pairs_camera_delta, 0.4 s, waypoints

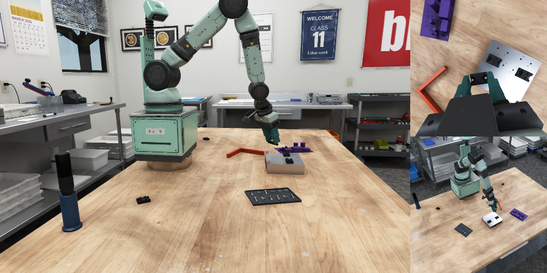R 286 11 1144, 34 87 36, 44 18 -88, 37. Camera 372, -2 -98 -22

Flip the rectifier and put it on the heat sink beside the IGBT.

position x=+52 y=+30 z=-78 rotation rx=+3.6 ry=+29.1 rz=-7.8 grip=-10
